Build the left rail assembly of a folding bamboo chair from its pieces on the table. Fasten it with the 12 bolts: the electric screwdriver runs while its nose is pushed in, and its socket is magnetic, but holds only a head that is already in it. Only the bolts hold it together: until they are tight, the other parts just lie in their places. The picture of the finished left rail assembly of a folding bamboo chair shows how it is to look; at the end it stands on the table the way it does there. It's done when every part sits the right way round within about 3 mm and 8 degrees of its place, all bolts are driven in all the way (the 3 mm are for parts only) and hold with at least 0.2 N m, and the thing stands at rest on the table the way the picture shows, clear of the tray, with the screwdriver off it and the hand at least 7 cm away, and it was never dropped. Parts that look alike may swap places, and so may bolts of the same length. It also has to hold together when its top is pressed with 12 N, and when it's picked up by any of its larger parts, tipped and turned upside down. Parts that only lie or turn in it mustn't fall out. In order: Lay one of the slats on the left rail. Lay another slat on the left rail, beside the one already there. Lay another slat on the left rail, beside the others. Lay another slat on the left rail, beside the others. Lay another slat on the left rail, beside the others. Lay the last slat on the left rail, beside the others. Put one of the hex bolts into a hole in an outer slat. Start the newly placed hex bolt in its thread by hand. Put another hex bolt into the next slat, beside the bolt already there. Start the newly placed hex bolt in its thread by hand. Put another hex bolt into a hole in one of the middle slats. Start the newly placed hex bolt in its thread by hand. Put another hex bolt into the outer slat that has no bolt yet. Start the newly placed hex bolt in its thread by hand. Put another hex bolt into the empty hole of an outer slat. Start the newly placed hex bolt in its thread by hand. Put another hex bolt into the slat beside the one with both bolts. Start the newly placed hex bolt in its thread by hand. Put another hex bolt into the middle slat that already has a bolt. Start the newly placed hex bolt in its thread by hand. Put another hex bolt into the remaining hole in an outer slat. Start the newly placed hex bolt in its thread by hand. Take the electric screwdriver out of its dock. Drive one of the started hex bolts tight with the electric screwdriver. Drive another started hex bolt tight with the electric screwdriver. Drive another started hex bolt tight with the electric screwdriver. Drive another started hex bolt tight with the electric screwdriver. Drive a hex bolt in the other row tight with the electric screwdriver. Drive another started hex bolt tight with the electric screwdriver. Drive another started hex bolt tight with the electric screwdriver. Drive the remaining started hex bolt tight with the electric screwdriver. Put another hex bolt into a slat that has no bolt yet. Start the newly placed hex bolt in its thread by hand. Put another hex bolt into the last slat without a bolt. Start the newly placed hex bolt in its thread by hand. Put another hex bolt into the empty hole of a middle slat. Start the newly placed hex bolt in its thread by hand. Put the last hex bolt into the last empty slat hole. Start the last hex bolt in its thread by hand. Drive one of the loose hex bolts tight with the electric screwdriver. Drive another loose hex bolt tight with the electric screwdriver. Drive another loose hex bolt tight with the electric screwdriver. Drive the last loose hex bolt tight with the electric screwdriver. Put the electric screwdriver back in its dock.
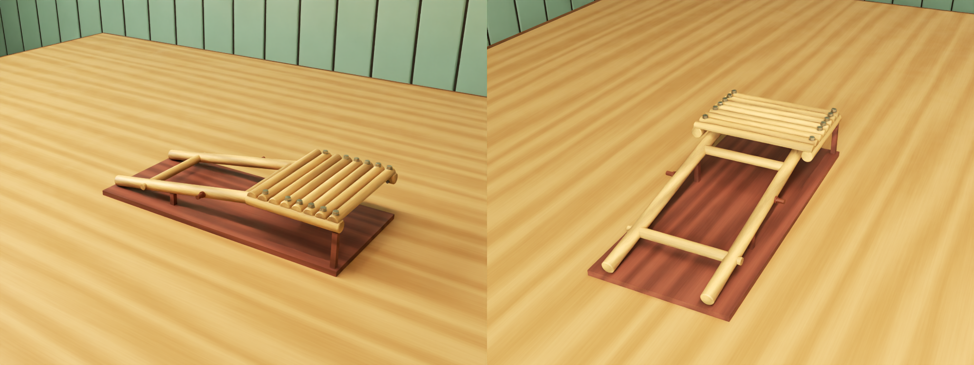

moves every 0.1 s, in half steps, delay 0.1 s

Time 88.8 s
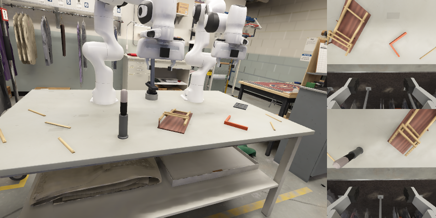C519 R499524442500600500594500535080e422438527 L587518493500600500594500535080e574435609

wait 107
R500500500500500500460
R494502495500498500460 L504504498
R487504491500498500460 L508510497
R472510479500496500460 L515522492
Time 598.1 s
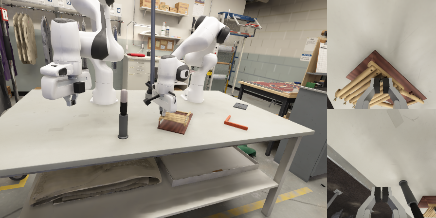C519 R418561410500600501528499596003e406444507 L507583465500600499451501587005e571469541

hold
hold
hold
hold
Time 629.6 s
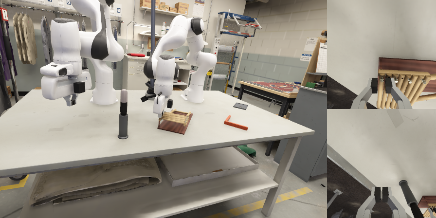C519 R418560410500600501528499596003e406444507 L505583458499600499522501598013e534470555

hold
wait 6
L502500498
hold
hold
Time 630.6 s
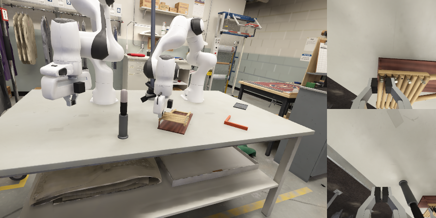C519 R418560410500600501528499596003e406444507 L505583458500600500522500598013e534470555

L500500500500500500497
L500500500500500500496
hold
L500500500500500500497
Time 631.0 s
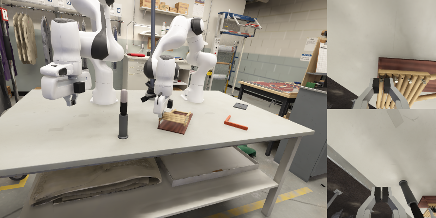C519 R418560410500600501528499596003e406444507 L505583458500600500522500598008e534470555

hold
hold
L500500500500508500500
L500502500500530500500
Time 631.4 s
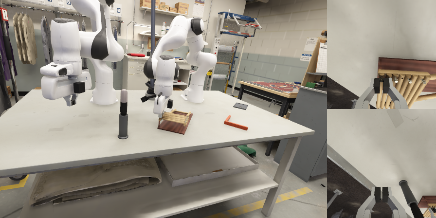C519 R418560410500600501528499596003e406444507 L505583458500600500522500598005e534470555

L500502500500558500508
L500504500500588500500
L502504500500606500500
L502504500500614500500e521496488
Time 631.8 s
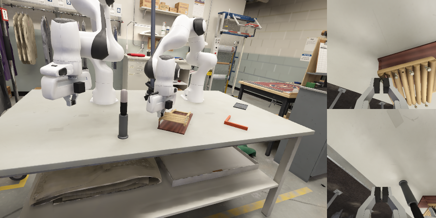C519 R418560410500600501528499596003e406444507 L505583458500600500566500575006e536470553

L502504500500614500500
L502504500500614500500
L502504500500614500500
L502504500500616500500
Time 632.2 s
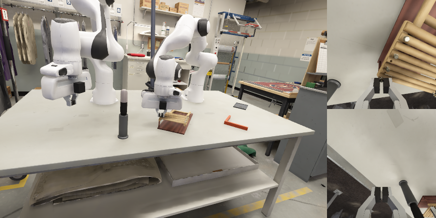C519 R418560410500600501528499596003e406444507 L505584458500600501599500510006e542469551

L502504500500616500500
L502504500500614500500
L500504498500614500500
L502504498502614500500
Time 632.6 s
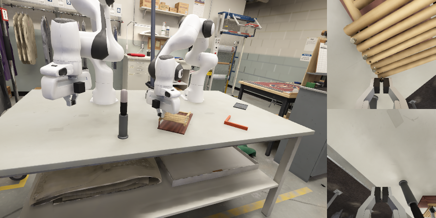C519 R418560410500600501528499596003e406444507 L505584458501600501565500424006e548468548

L502504500502614502500
L502504500500614502500e523504488
L502504500500614500500
L502504498500614500500
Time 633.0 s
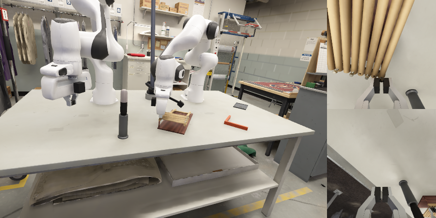C519 R418560410500600501528499596003e406444507 L505584458500600501496501400006e554469545

L502504498500614500500
L502504498500616500500
L502504500500616500500
L500504500500614500500
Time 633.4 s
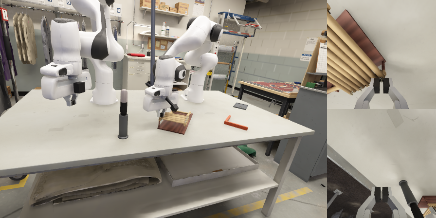C519 R418560410500600501528499596003e406444507 L505584458501600500416501446006e559470543

L500504498500614500500
L500504498500614500500
L500504498500614500500
L500504500502614500500e523512488
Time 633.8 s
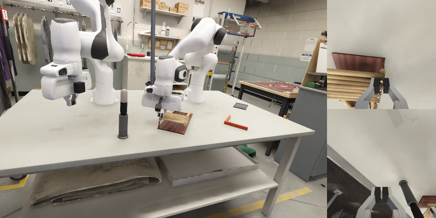C519 R418560410500600501528499596003e406444507 L505584458501600499404501528006e566472540

L500504500502606500500
L500504500500584500500
L500502500500556500500
L500500500500526500500
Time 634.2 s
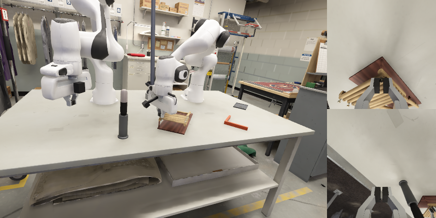C519 R418560410500600501528499596003e406444507 L505584458501600499445501583006e571474538

L500498500
L500496500500500500500
hold
hold
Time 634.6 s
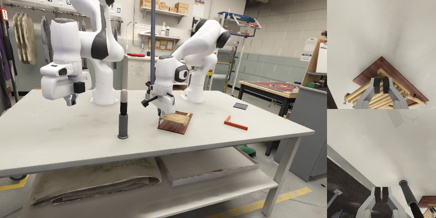C519 R418560410500600501528499596003e406444507 L505583458501600500451501587006e571474538

L500498500
hold
hold
hold
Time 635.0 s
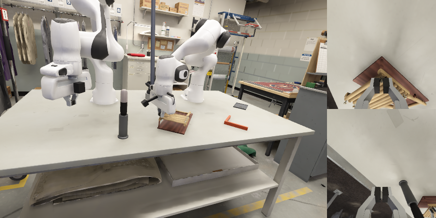C519 R418561410500600501528499596003e406444507 L505583458501600500450501587006e571474538

hold
hold
hold
hold
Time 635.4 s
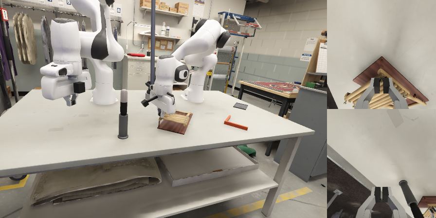C519 R418560410500600501528499596003e406444507 L505583458501600500450501587006e571474538

hold
hold
hold
hold
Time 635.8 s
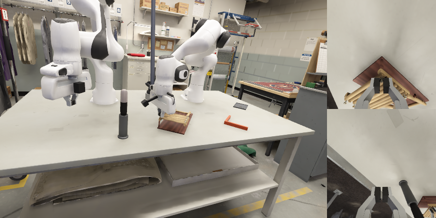C519 R418560410500600501528499596003e406444507 L505583458501600500450501587006e571474538

L500502500
L500504500500500502514
L502504500500500500507
L502502500500500500500
